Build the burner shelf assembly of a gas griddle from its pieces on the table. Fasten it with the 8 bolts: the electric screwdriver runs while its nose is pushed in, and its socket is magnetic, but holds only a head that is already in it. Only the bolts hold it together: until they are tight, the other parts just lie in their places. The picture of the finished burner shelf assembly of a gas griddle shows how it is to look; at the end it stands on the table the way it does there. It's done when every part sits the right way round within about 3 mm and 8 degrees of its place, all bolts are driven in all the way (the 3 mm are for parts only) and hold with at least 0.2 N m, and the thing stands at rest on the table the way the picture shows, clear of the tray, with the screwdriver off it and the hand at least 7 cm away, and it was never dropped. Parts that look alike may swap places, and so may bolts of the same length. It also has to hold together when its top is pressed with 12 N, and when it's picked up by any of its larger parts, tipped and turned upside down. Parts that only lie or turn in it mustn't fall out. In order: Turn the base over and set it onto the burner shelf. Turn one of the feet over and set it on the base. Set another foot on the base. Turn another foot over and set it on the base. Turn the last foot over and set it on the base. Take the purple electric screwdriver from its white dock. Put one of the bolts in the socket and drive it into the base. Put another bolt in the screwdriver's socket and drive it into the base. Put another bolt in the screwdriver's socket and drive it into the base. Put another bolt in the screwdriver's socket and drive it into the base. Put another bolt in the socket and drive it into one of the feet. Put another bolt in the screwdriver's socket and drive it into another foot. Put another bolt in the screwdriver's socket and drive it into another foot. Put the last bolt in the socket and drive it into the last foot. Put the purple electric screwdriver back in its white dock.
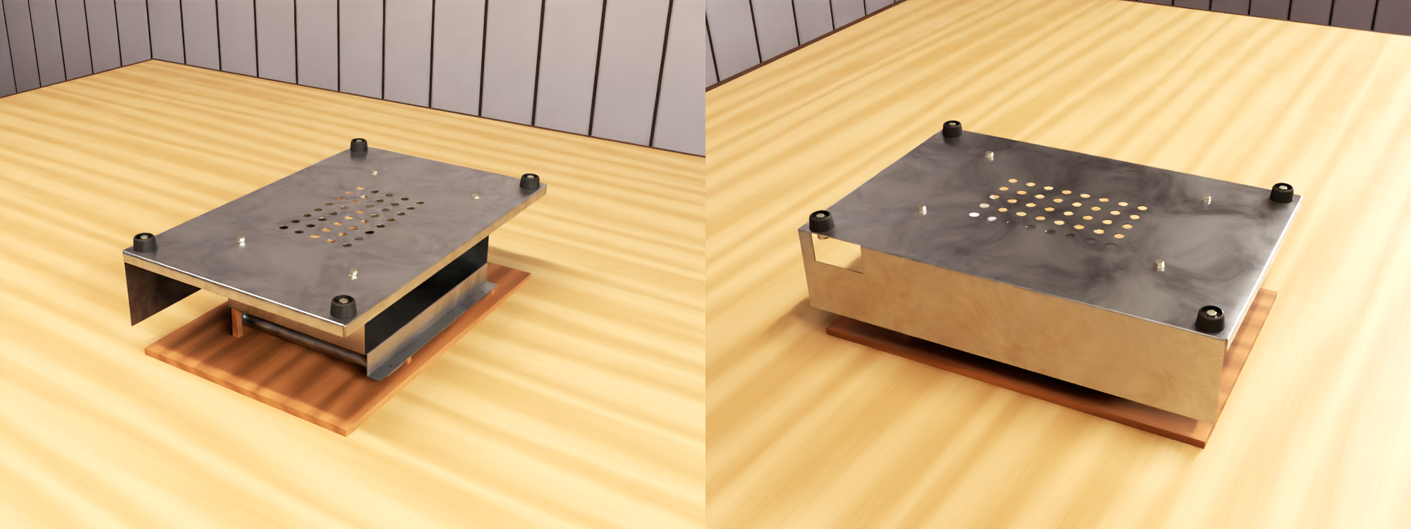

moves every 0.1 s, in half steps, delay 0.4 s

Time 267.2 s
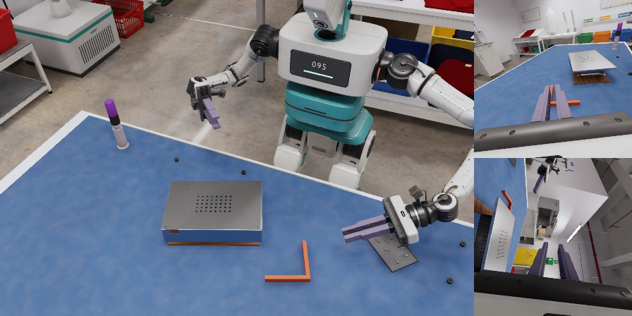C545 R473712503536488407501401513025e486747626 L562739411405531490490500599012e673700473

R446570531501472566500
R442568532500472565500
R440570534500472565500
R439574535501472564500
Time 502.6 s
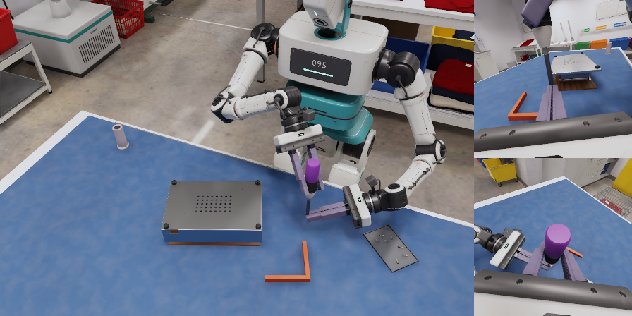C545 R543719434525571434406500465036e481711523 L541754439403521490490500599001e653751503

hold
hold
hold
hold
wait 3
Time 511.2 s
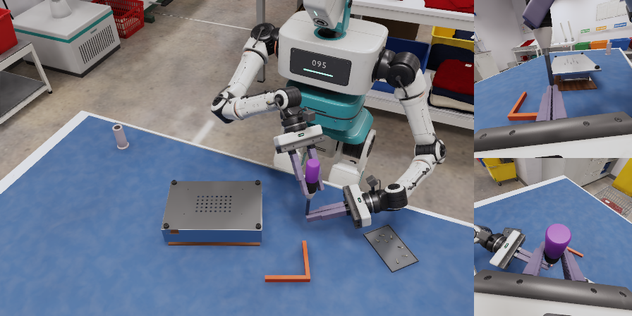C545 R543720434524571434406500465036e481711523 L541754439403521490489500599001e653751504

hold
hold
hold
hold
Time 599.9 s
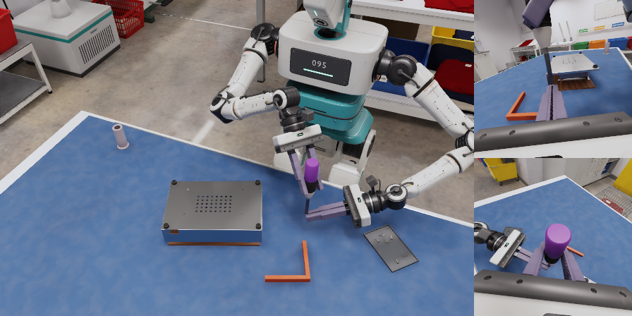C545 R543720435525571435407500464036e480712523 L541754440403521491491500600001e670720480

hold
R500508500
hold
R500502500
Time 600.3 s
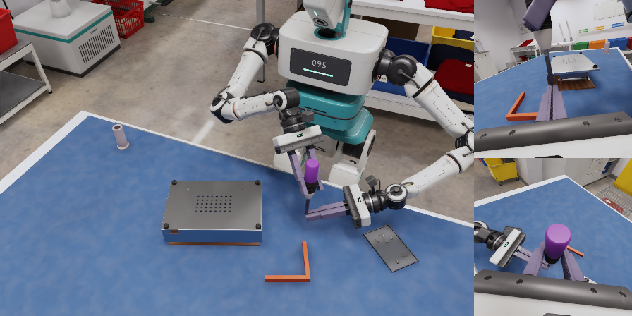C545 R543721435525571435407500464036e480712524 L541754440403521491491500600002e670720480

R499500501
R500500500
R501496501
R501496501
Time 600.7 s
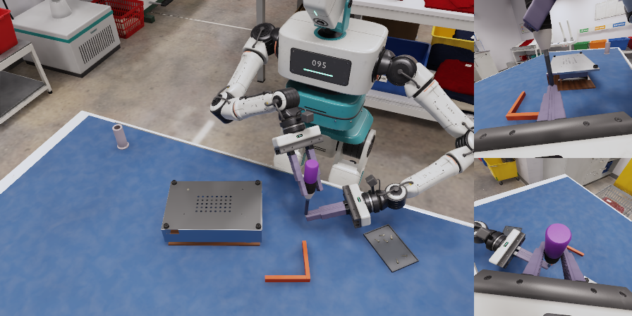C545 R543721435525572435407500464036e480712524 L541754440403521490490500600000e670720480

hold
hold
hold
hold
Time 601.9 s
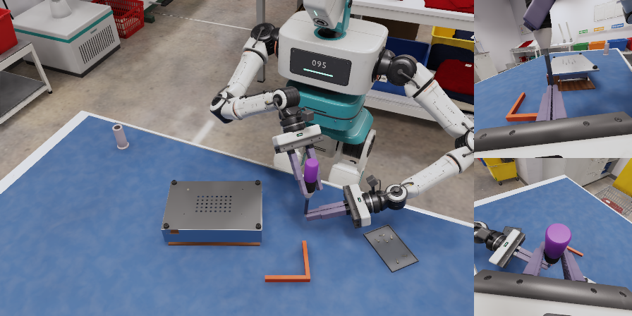C545 R542720435525572435407499464036e480712523 L541754440402520491491500600001e670720481

hold
hold
hold
L500500500
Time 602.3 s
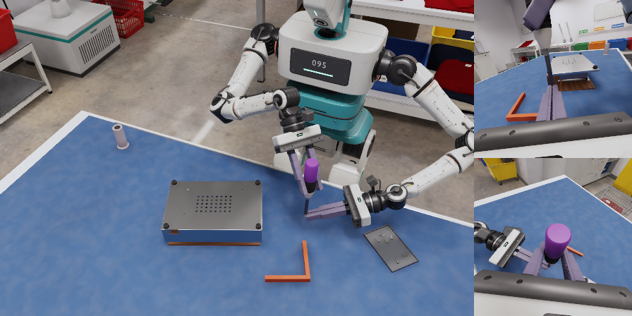C545 R542720435525572435407499464036e480712523 L541754440402520491491500600001e670720481

hold
hold
hold
hold
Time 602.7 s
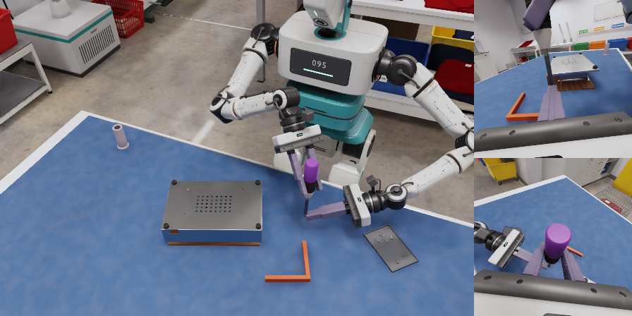C545 R542720435524571434407499464036e480712523 L541754440402520491491500600000e670720481

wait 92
L497500500500500500520
hold
hold
L500500500
hold
hold
hold
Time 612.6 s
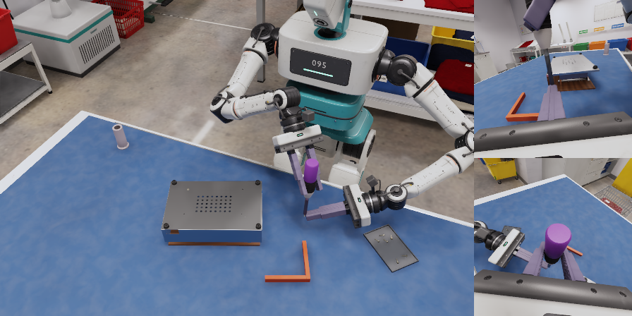C545 R542720435524572435407499464036e480712523 L541754440402520491491500600000e670721481

R497490500 L510500501
R496476501 L525500503
R482472504 L540498500509500497500
R458478508 L547496496521502490500e526446492
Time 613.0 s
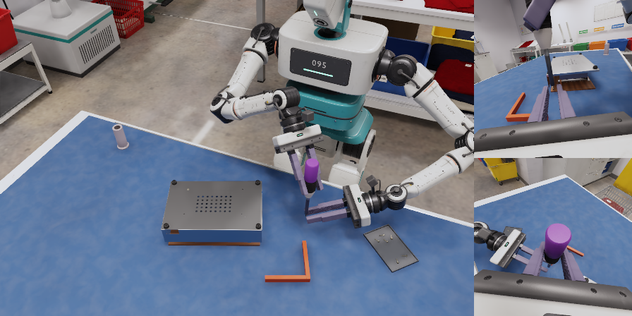C545 R543720435525572435407500464036e480712523 L541754440402520491491500600020e670721481

R432488511 L541498488535502482500
R412496511 L533502479547500476500
R405502512 L528506475551494469500
R407506514 L530508473550486462500
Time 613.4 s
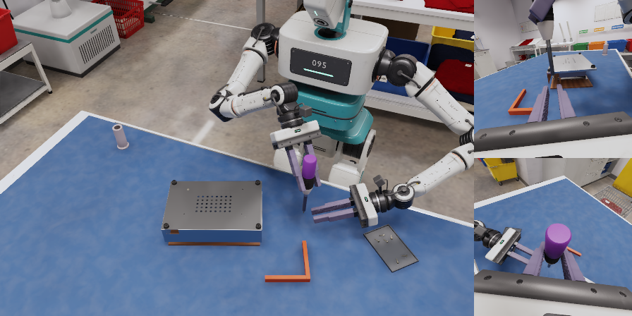C545 R540716435525572435407500464036e479710523 L547754440403522492491496599020e673718482

R408508515 L533510473548480458489
R408510515 L537512475541470456500
R405506515500502500500 L538512479536462456500
R419508512 L538514482531456458500
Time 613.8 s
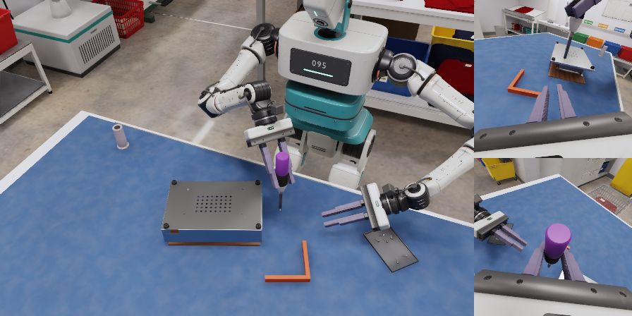C545 R521716438525572435407500464036e469711530 L554754436410543501484464592020e674704476

R441514511e476502532 L540516483527450459500
R466516505 L543516483523444461500
R486514500 L545516489521440462500
R496510499 L550516496521438465500
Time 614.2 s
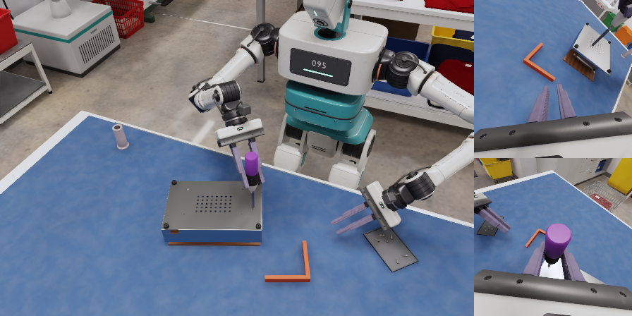C545 R500718441525571435406500465036e460713540 L563757430428569498450449570010e673695472

L552516502523436466500
R500500500 L555516507526436469500
R501500501 L558516513526438472500
L559518520527440473500e482492487
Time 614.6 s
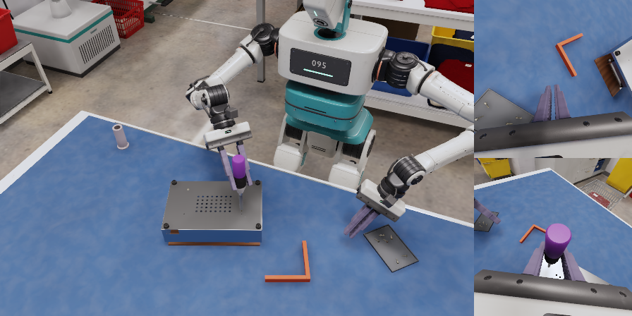C545 R494722441525572435406500465036e457714545 L572761428455588487414461532008e670691470

L556518526528442478500
L549522530524446482500
L545530531521454485500
L530530524514470492500
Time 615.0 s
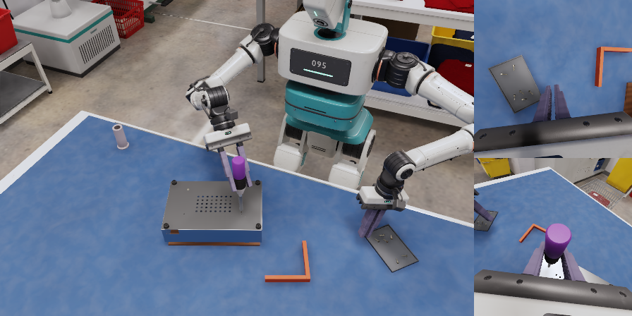C545 R494723441525572435406500465036e457715546 L585764429482598489404481481008e666690466

L514530511507486496500
L504520504
R500498500
hold
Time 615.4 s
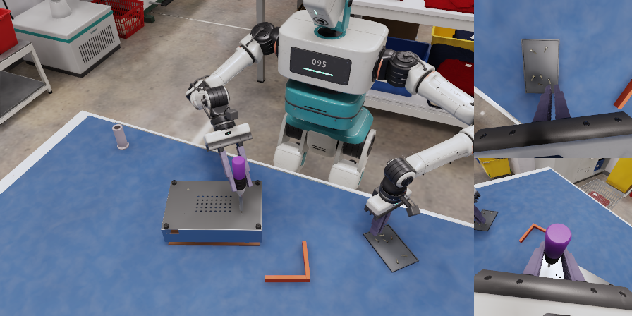C545 R494723441525572435406500465036e457714546 L595770436497600503417499445008e665690465

hold
hold
hold
hold
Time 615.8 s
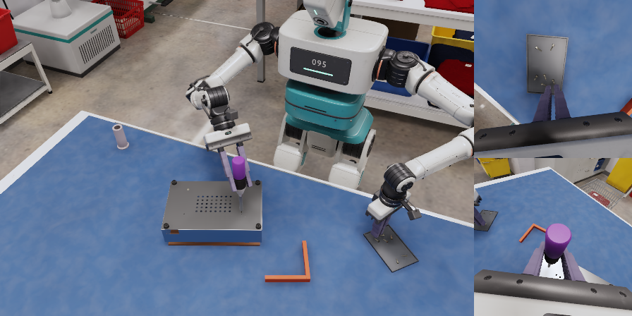C545 R494723441525572435406500465036e457714546 L596773437497600505419501442008e665691466

hold
hold
hold
hold
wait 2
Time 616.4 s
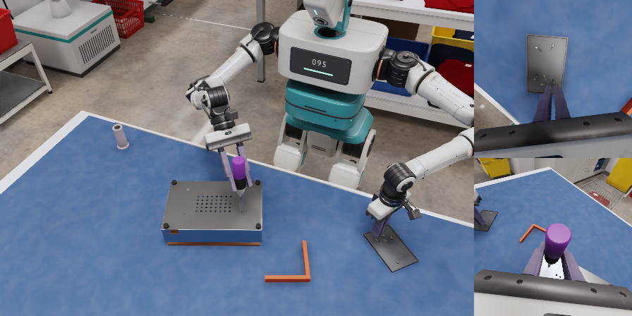C545 R494723441525572435406500465036e457714546 L596773437497600505419501442008e665691466

hold
hold
hold
hold
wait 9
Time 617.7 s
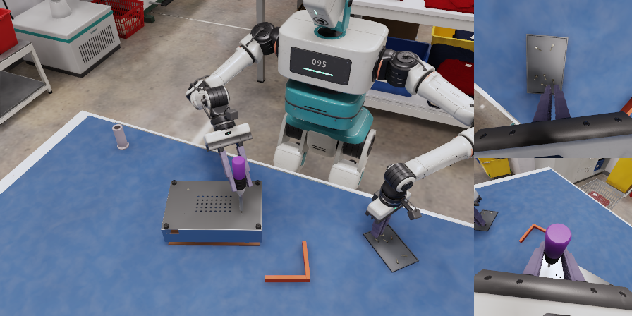C545 R494723441525572435406500465036e457714546 L596773437497600505419501442008e665691466

hold
hold
hold
hold
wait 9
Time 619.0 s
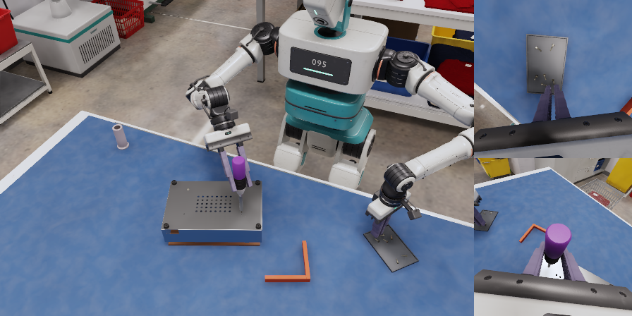C545 R494723441525572435406500465036e457714546 L596773437497600505419501442008e665691466

hold
hold
hold
hold
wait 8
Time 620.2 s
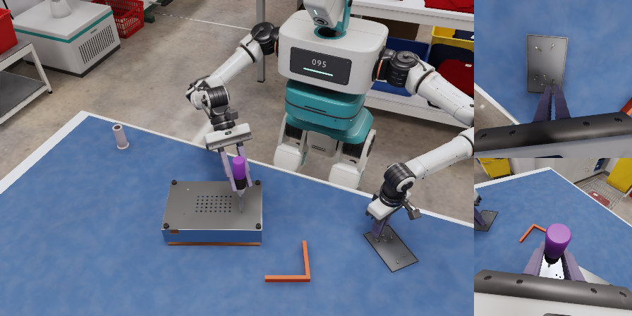C545 R494723441525572435406500465036e457714546 L596773437497600505419501442008e665691466

hold
hold
hold
hold
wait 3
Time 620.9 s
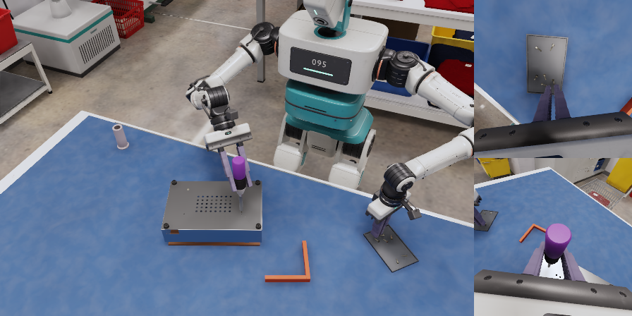C545 R494723441525572435406500465036e457714546 L596773437497600505419501442008e665691466

hold
hold
hold
hold
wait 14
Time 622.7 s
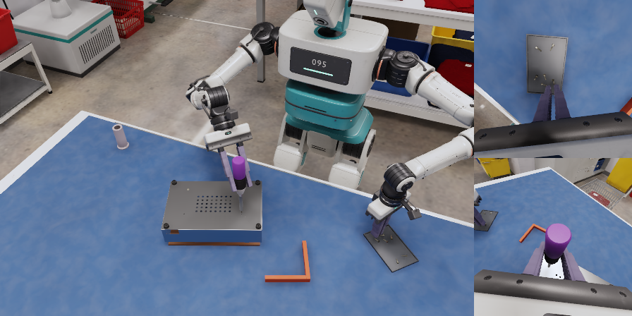C545 R494723441525572435406500465036e457714546 L596773437497600505419501442008e665691466

hold
hold
hold
hold
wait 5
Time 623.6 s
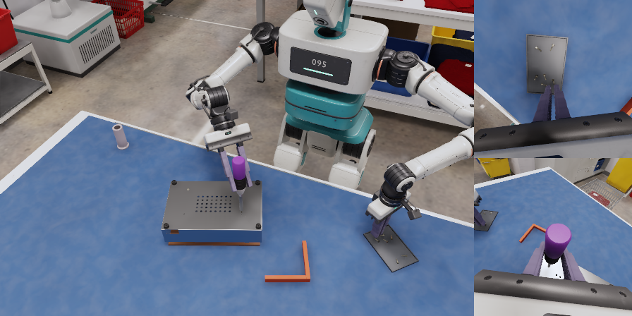C545 R494723441525572435406500465036e457714546 L596773437497600505419501442008e665691466

hold
hold
hold
hold
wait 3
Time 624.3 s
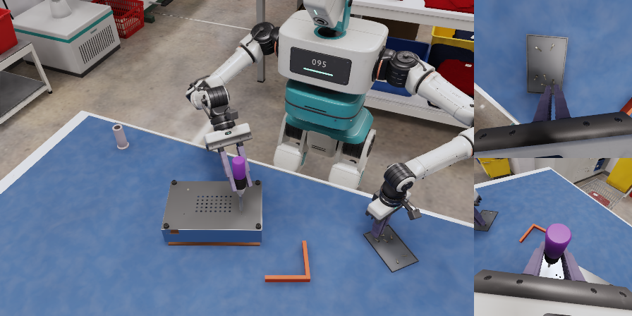C545 R494723441525572435406500465036e457714546 L596773437497600505419501442008e665691466

hold
hold
hold
hold
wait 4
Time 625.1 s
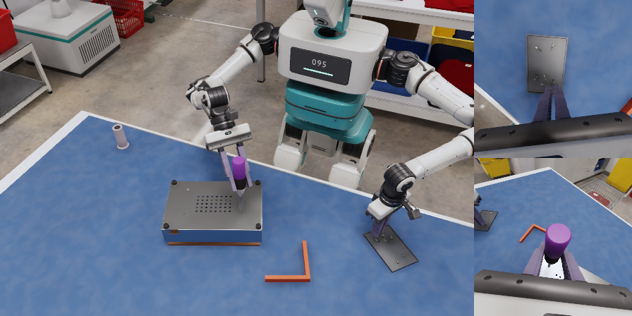C545 R494723441525572435406500465036e457714546 L596773437497600505419501442008e665691466

hold
hold
hold
hold
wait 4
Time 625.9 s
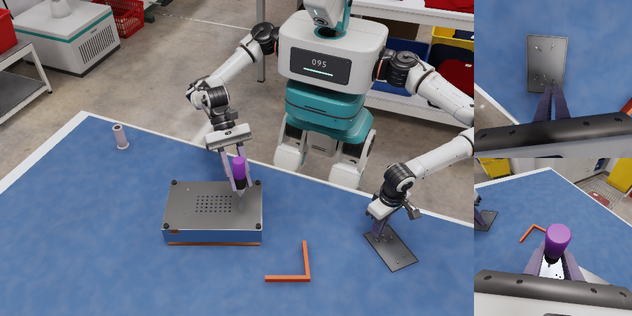C545 R494723441525572435406500465036e457714546 L596773437497600505419501442008e665691466

hold
hold
hold
hold
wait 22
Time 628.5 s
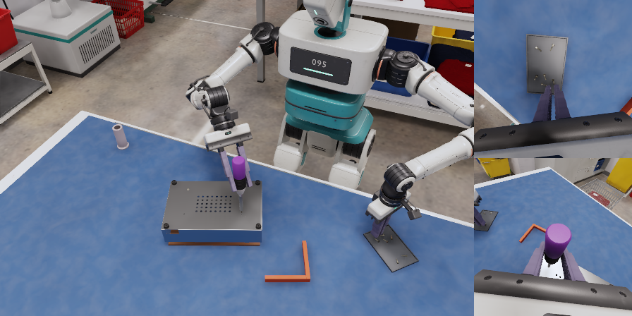C545 R494723441525572435406500465036e457714546 L596773437497600505419501442008e665691466

hold
hold
hold
hold
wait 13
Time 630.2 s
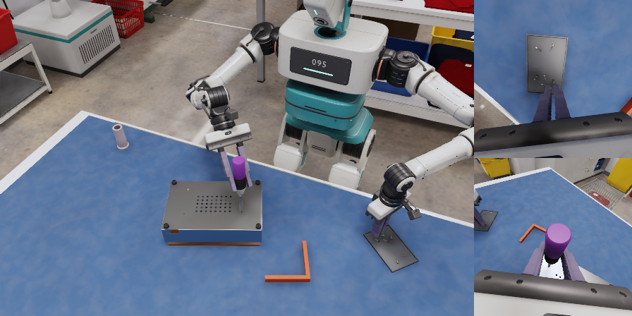C545 R494723441525572435406500465036e457714546 L596773437497600505419501442008e665691466

hold
hold
hold
hold
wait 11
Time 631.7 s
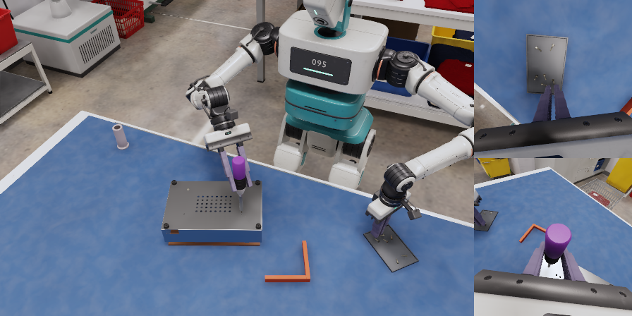C545 R494723441525572435406500465036e457714546 L596773437497600505419501442008e665691466

hold
hold
hold
hold
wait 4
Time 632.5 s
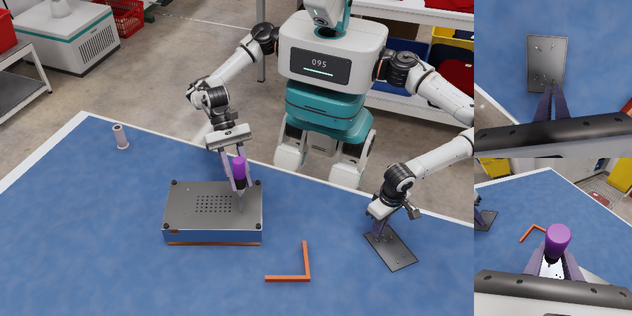C545 R494723441525572435406500465036e457714546 L596773437497600505419501442008e665691466

hold
hold
hold
hold
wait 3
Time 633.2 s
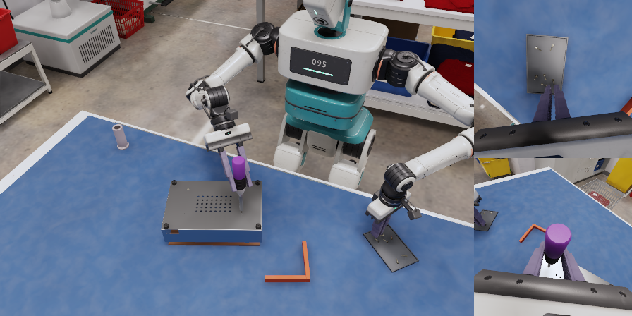C545 R494723441525572435406500465036e457714546 L596773437497600505419501442008e665691466

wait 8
R500498500
hold
R501500499
R500500497
R499502499
R500504500
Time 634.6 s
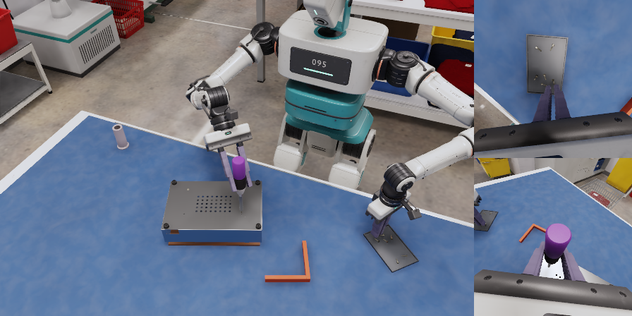C545 R494723441525572435406500465036e457714546 L596773437497600505419501442008e665691466

R500506500
R500508500
hold
hold
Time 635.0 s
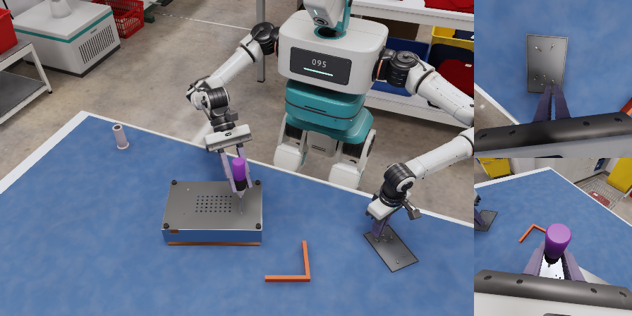C545 R494723441525572435406500465036e457715546 L596773437497600505419501442008e665691466

hold
hold
hold
hold
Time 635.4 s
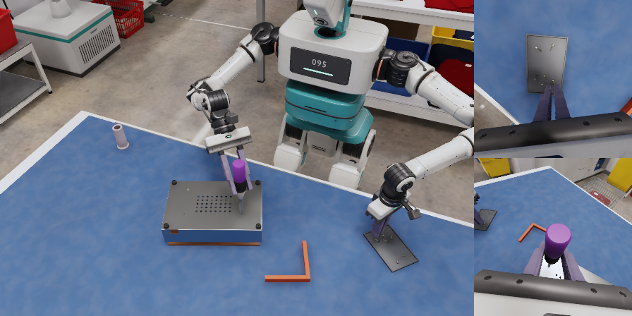C545 R494725441525572435406500465036e457716546 L596773437497600505419501442008e665691466

hold
hold
hold
hold
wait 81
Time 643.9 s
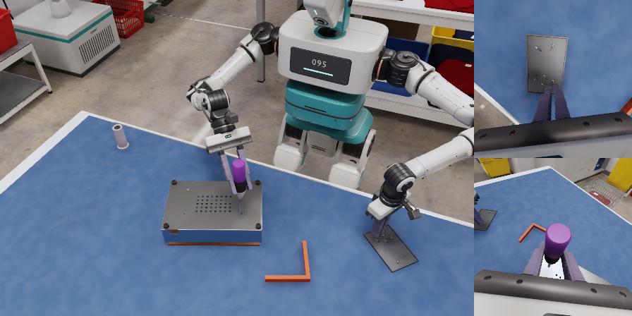C545 R494725441525572435406500465036e457715546 L596773437497600505419501442008e665691466

R500500500 L500506500
L499512499500502500500
R501502501 L499518499
R500504503 L499520496500502500500
R499506501 L497518497
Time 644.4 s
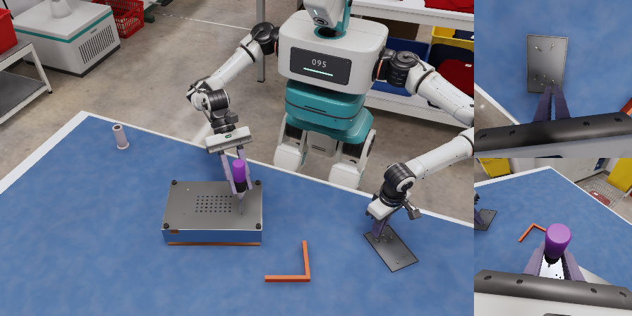C545 R494725441525572435406500465036e457715546 L596773437497600505419501442008e665691466

R500504500 L497514500
R500506500 L499512499
L500508500
L500504500
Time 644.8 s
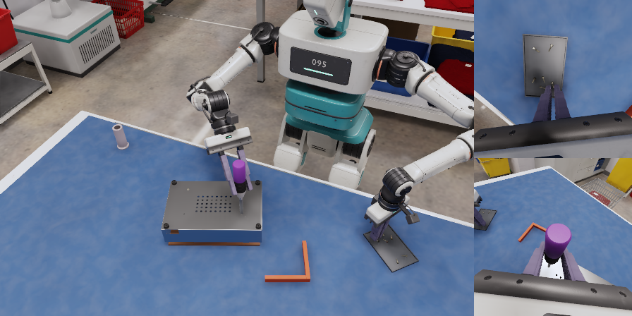C545 R494726441525571434406500465036e457716547 L596777436498600505418501443008e664692465

hold
hold
hold
hold
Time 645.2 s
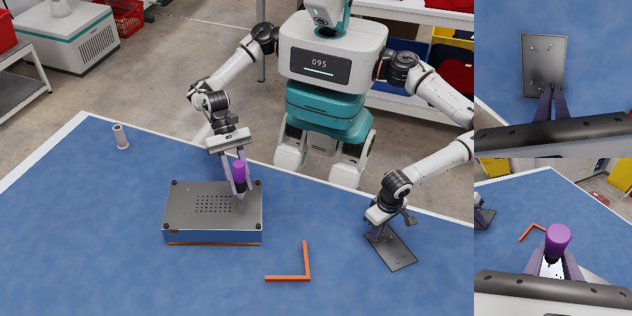C545 R494726441525571434406500465036e457716547 L596779436498600505418501443008e663693465

hold
hold
hold
hold
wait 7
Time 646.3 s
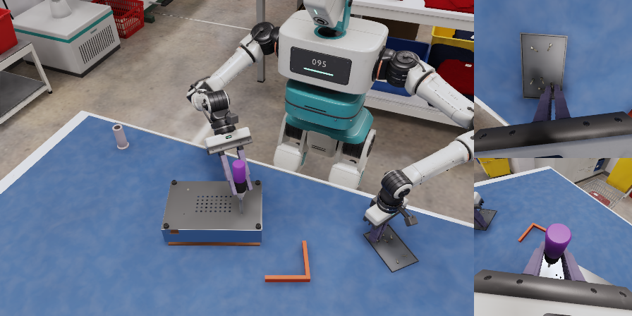C545 R494726441525571434406500465036e457716547 L596779436498600505418501443008e663693465

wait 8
L500502500500500500492
R499504501
hold
R500506503
hold
hold
hold
R499506501
hold
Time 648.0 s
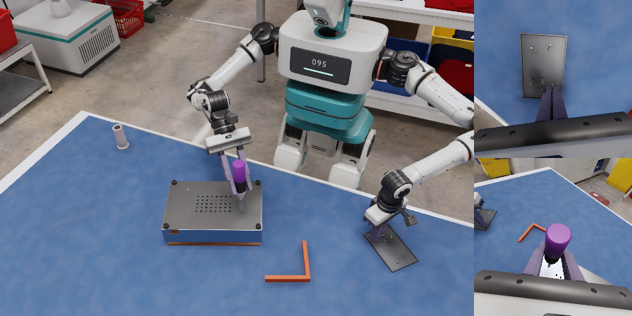C545 R494726441525571434406500465036e457716547 L596779436497600504418500443002e663693465

R497508500
hold
R499508501
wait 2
R499510501
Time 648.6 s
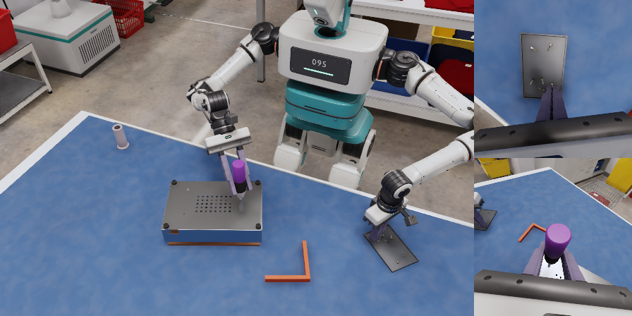C545 R493726441525571434406500465036e457717547 L596779436497600504418500443002e663693465

hold
hold
hold
hold
hold
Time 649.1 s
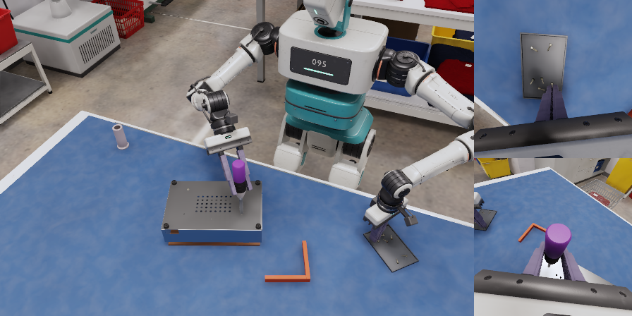C545 R494726441525571434406500465036e457717548 L596779436497600504418500443002e663693465

hold
hold
hold
hold
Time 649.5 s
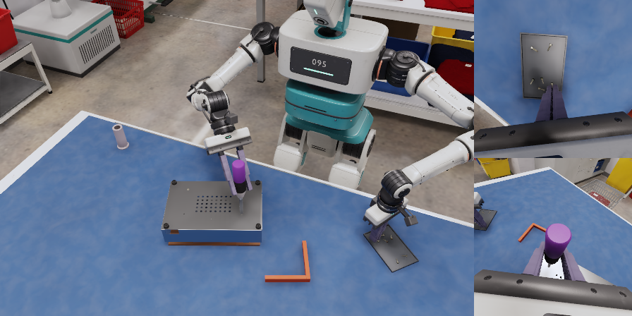C545 R494726441525571434406500465036e457717548 L596779436497600504418500443002e663693465

hold
hold
hold
hold
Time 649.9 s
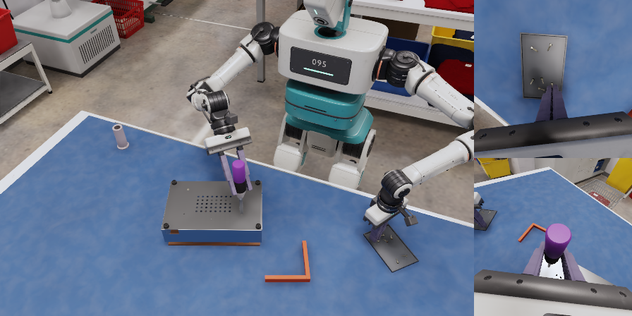C545 R494726441525571434406500465036e457717548 L596779436497600504418500443002e663693465

hold
hold
hold
hold
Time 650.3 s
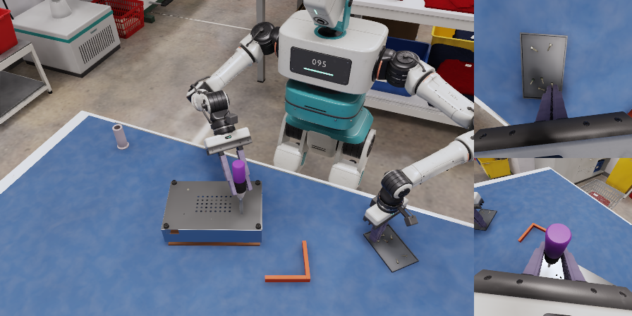C545 R494726441525571434406500465036e457717548 L596779436497600504418500443002e663693465

hold
hold
hold
hold
